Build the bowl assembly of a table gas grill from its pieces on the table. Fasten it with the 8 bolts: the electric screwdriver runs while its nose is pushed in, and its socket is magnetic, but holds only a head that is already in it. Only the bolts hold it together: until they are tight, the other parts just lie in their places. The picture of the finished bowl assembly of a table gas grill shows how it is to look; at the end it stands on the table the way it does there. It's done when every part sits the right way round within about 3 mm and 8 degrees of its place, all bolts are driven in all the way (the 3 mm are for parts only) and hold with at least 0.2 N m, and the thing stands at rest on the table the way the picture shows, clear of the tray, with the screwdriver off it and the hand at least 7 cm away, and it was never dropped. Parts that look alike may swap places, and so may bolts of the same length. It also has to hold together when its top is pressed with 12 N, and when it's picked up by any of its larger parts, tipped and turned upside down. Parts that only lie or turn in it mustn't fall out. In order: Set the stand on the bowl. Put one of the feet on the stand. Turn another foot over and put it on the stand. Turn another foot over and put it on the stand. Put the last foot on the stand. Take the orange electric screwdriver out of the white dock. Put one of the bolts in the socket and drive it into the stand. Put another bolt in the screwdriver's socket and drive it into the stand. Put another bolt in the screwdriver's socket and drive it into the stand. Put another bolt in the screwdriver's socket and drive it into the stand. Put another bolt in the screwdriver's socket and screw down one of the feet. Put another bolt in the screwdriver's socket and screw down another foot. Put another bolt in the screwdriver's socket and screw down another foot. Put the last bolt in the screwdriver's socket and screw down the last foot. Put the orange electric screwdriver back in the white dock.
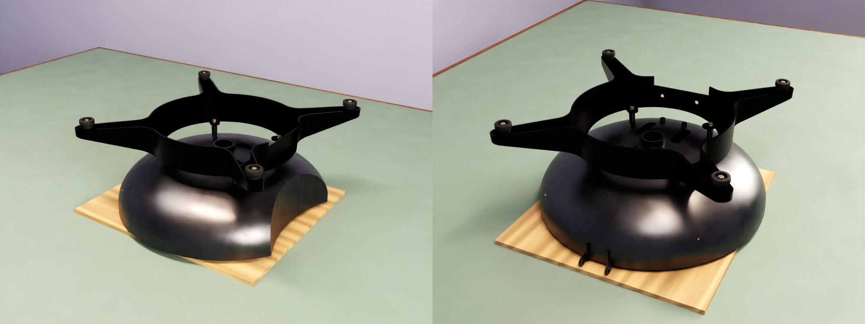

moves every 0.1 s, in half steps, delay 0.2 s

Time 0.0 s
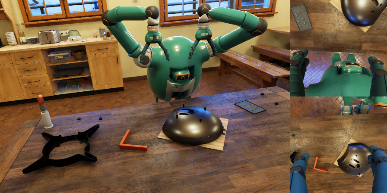C524 R507570531500600500599500515126t500425646i512574647m488574647e446516574 L576573546500600500401500485126t500575645i512426647m488426647e646539542

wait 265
R500498500 L500498500
R501486502e505482511 L501486502e492504488
R499466503498500501500e505464515 L499468503497500499500e485496483
R499452503497500499500e502448514 L499452503
R499446503e502438510 L499444503e489468494
R501444502e504432509 L501442502
R500448500e503432505 L499450498
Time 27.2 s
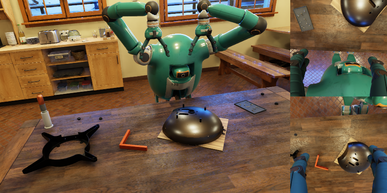C524 R507563532500600499599500515126t500425646i512574647m488574647e447510577 L576566547501600499401501485126t500575645i512426647m488426647e644537541

R499462498e500440500 L501462497e493478499
R500482496e499458494 L501482497503500501500
R501500493503500501500 L499500494e493516490
Re501498493
hold
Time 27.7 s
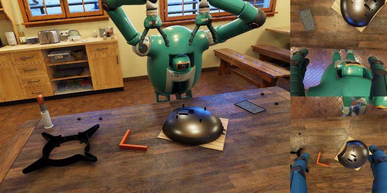C524 R507552532500600499599500515126t500425646i512574647m488574647e448495578 L576554547500600500401500485126t500575645i512426647m488426647e642529541

hold
hold
L501500502
hold
hold
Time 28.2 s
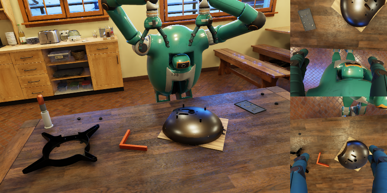C524 R507552531500600500599500515126t500425646i512574647m488574647e448495577 L576555546500600500401500485126t500575645i512426647m488426647e641532540

hold
hold
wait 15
R500502500501500497500
R501502497503502492500
R500504496505502487500e487508500
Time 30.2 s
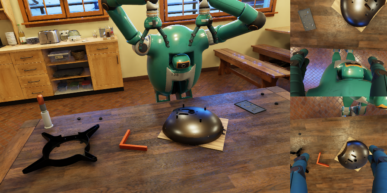C524 R507552531500600500599500515126t500425646i512574647m488574647e448495577 L576555546500600500401500485126t500575645i512426647m488426647e642532540

R502504495505504482500
R506506493505504478500e478514499
R506506489507506472500e473518499
R506506484509508467500e468524497
R507504481511508462500e464530494
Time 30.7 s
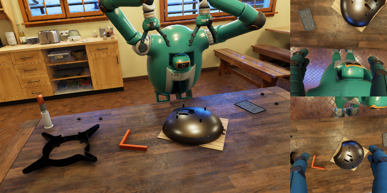C524 R508553530513599504598486513126t500425646i512574647m488574647e444498577 L576555546500600500401500485126t500575645i512426647m488426647e642532540

R509502476511510457500e460534494
R508502470510514454500e456538491
R507502464510516451500e454544490
R505502458511518447500e454550490
R502504451512522444500e453558489
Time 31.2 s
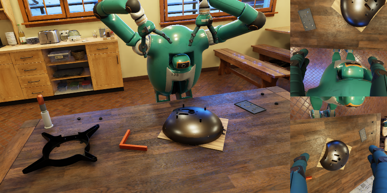C524 R511554525549587510587451501126t500425646i512574647m488574647e434506575 L576555546500600500401500485126t500575645i512426647m488426647e642532540

R498504444512526444500e454564486
R493512433514530445500e457570483
R490520425517534446500
R486532418520538449500
R485542415524542452500
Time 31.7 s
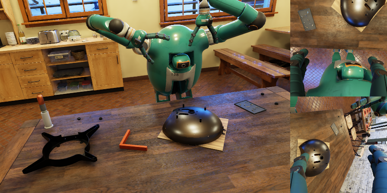C524 R512554510586550503550416477126t500425646i512574647m488574647e422522572 L576555546500600500401500485126t500575645i512426647m488426647e642532540

R488554411533548452500
R497560407546554452500e484582470
R508556408562556454500e493570466
R520534418574552455500
R528518436584546457500e509534467
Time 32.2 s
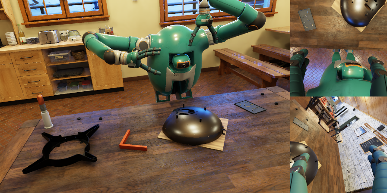C524 R509566486595511471492418443126t500425646i512574647m488574647e415545565 L576555546500600500401500485126t500575645i512426647m488426647e642532540

R534506454590540456500
R537496470592536460500
R534496487592532464500
R528512498589532472500
R518526505584532481500
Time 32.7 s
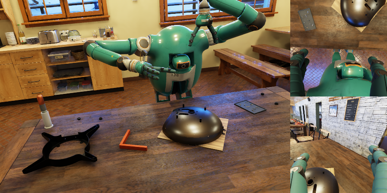C524 R517571469580512441442491419126t500425646i512574647m488574647e417553555 L576555546500600500401500485126t500575645i512426647m488426647e641532540

R504538509575532492500
R492544512569532501500e514490478
R483546515564530510500
R471546518558528515500e515482480
R464552521553528520500
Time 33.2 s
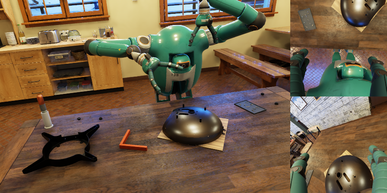C524 R520580471565547440425550458126t500425646i512574647m488574647e421550549 L576555546500600500401500485126t500575645i512426647m488426647e642532540

R457536522546526523500e513482485
R454530525544524524500 Le500498500
R453526528540522524500e514480487
R454530534540518524500 Le497510495
R456494529531516523500e512468492
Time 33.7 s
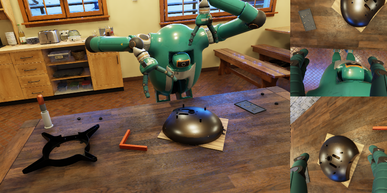C524 R509590477540581457411546502126t500425646i512574647m488574647e424546545 L576554546500600499401500485126t500575645i512426647m488426647e642530541

R458524539535516523500
R463492530527514521500
R465504534527510521500e511488491
R469494528522510519500 Le496504495
R474492525518508516500e508484494
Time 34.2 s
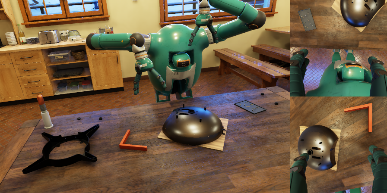C524 R497595487517597481406522528126t500425646i512574647m488574647e427543542 L576555546500600500401500485126t500575645i512426647m488426647e642531540

R478502523519506513500 Le496514491
R484478514510506508500e505476502
R487506519513504509500 Le499510494
R491488509505502506500e503486501
R493508508506502504500 Le497510495
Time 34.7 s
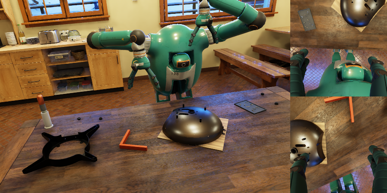C524 R490594494503600497407504537126t500425646i512574647m488574647e429540540 L576556546500600501401500485126t500575645i512426647m488426647e642532540

Re502486504
hold
hold
hold
hold
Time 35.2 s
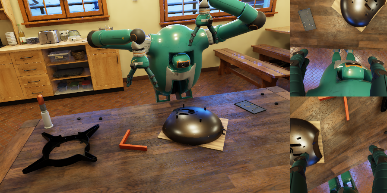C524 R489591495500600499408500538126t500425646i512574647m488574647e429538541 L576555546500600499401500485126t500575645i512426647m488426647e642531540

R500500500
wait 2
R492500502t500503501i500498501m500498501 L497500495
R477500506t500509503i500493502m500493502 L495502485
R458502513t500518505i500486504m500486504 L494504472e501494502
R438504518t500530505i500477505m500477505e468496550 L493506457e503486507
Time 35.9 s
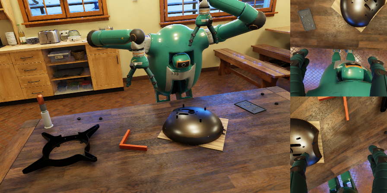C524 R487592495500600500408500538126t500426646i512573647m488573647e429539541 L576555545500600500401500485126t500575645i512426647m488426647e642531540

R422502518t500526503i500480503m500480503 L502510453e512490512
R415496515t500526499i500479501m500479501e466486569 L521516459e529492520
R414506518t500510498i500491499m500491499 L538530467e546498527
R415510521t500514496i500487498m500487498 L546534476e551498534
R416494519t500506496i500493497m500493497 L546518485e550478547
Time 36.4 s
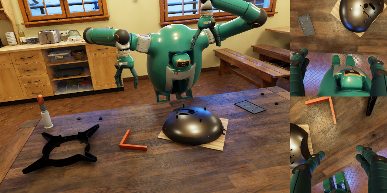C524 R468593500500600500408500538065t500463651i512545652m488545652e420536555 L578559535500600501401501485126t500575645i512426647m488426647e645529543

R416504523t500475496i500517496m500517496e484492560 L550528488e550486545
R417504521t500482498i500509497m500509497 L550528488
R419502520t500480498i500514498m500514498 L549526486
R417496521t500500498i500498498m500498498 L549522486
R416502523t500498499i500502499m500502499 L550528488
